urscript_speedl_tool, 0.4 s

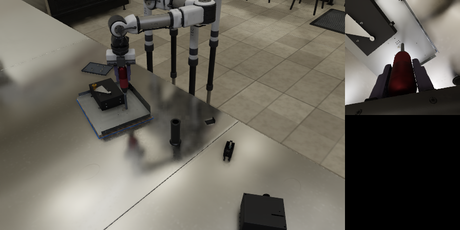R -207 670 1042, -2 100 0, 99 2 11, 36. Base. Camera 856, 0 64 77, 100 0 0

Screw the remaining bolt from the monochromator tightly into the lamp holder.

speedl(in_tool([0.000, 0.000, 0.004, 0.00, 0.00, 0.00]), a=5)
rq_move(255)
set_base([0.000, 0.000, 0.000])
